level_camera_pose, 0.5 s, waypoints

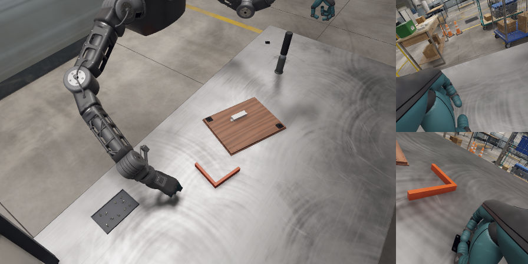R -103 954 521, 8 98 19, 93 0 -36, 0, tips 18 39 105, 19 55 107, 7 45 63, -10 43 56. L 569 651 1234, -8 98 -19, -92 0 39, 7, tips 18 -32 106, 18 -63 108, 6 -44 74, -10 -41 66. Base. Camera 962, 0 76 65, 100 0 0
R474738380508598519593500464000t500500500i500500500m500500500r500500500 L642663558492598481408500539007t500500500i500500500m500500500r500500500 B500500500

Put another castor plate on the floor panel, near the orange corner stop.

R474736380t500505498i501495497m500500501 L642663559m500501500r500499500
